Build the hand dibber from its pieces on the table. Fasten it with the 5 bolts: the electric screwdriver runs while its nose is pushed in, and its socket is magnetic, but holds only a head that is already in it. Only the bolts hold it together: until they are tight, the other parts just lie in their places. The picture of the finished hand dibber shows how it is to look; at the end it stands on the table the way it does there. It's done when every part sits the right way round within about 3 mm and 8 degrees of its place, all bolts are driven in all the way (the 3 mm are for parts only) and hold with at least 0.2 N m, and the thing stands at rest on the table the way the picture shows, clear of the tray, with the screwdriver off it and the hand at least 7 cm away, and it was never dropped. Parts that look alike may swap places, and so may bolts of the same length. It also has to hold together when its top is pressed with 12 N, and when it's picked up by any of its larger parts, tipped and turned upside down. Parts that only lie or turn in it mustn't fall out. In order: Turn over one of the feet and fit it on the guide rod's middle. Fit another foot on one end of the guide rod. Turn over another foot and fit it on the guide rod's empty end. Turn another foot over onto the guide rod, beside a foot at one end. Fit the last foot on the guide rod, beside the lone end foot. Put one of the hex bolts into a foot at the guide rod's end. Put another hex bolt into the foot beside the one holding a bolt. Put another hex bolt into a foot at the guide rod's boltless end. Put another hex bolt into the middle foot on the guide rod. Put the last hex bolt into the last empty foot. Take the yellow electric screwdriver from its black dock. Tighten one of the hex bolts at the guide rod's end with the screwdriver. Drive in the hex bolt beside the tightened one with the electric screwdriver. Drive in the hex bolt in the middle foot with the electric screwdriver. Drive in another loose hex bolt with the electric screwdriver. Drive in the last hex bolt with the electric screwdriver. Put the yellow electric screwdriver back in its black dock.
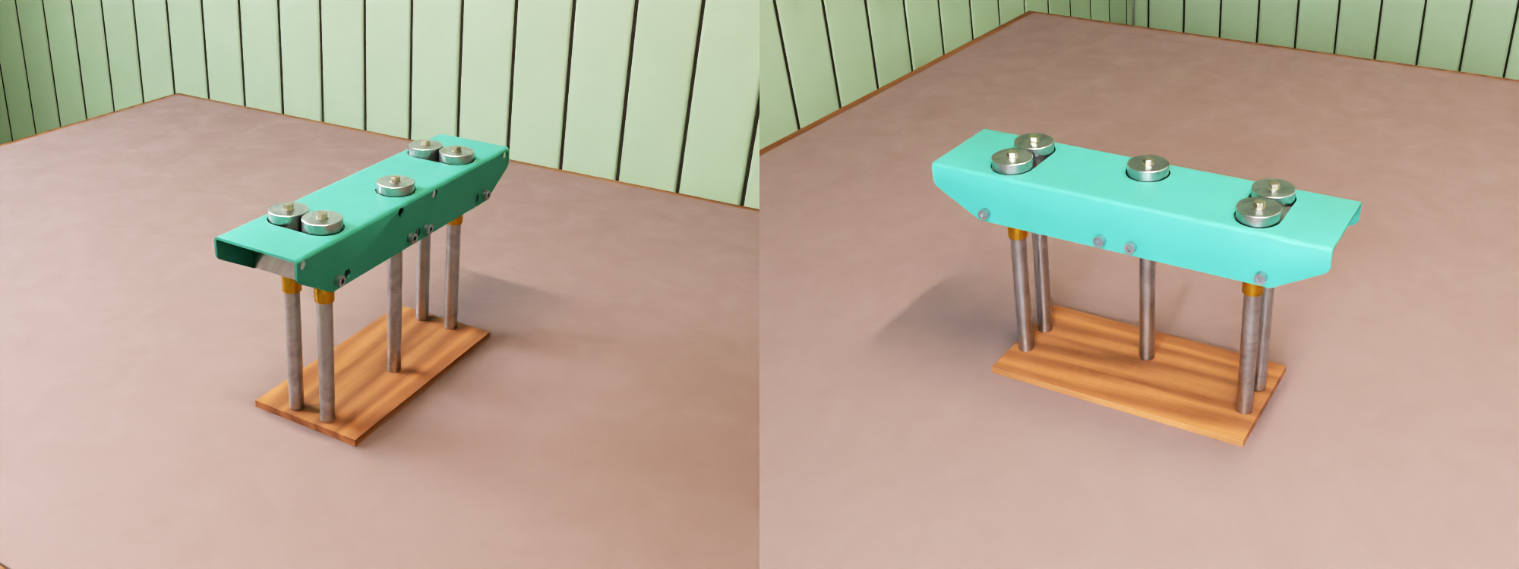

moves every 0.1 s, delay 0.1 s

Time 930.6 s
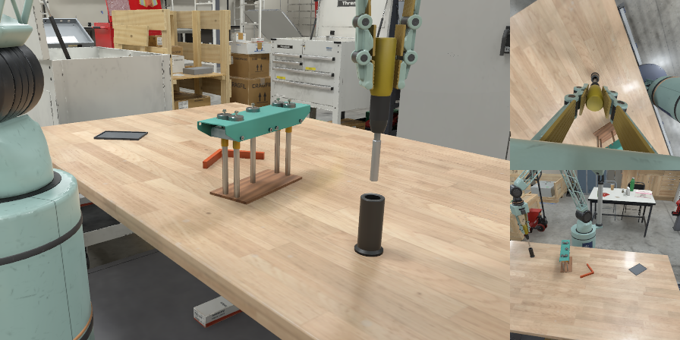C517 R549517438500600500400500491034e449372447

R500486500
R500491500
hold
hold
hold
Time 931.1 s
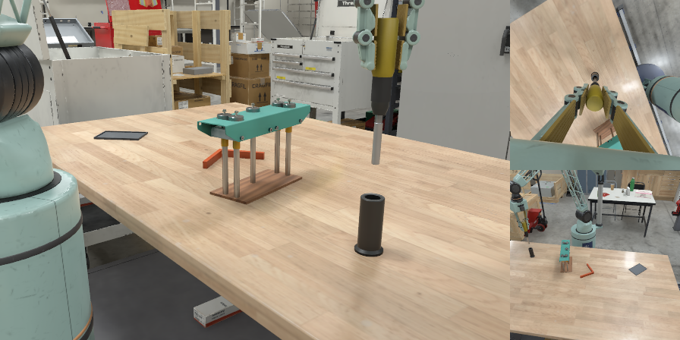C517 R550512438500600500400500491034e446371447

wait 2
B501501500
B505509500
B513523500
B521536500
B525543500
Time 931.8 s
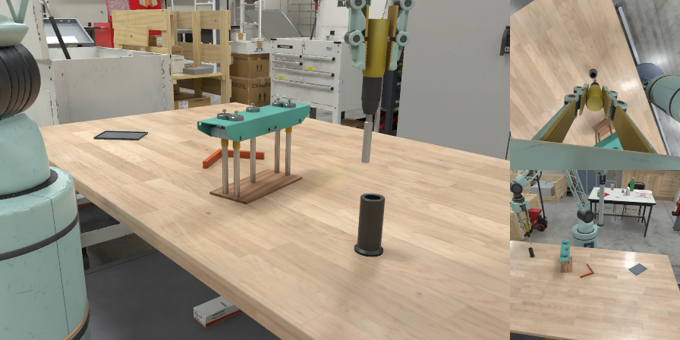C517 R546512443499600501400499491034e444371451

B524541500
B519532500
B511518500
hold
hold
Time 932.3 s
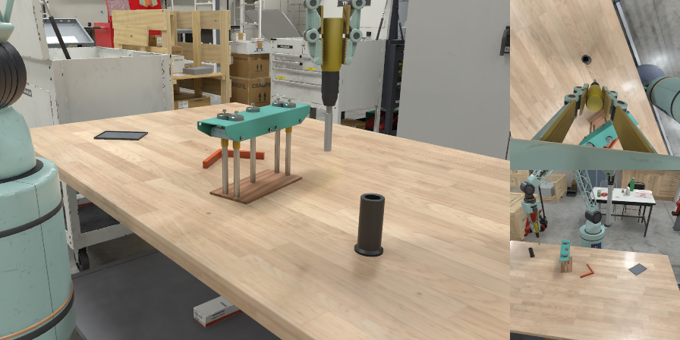C517 R533512458501600499400501491034e430371468

hold
hold
hold
hold
hold
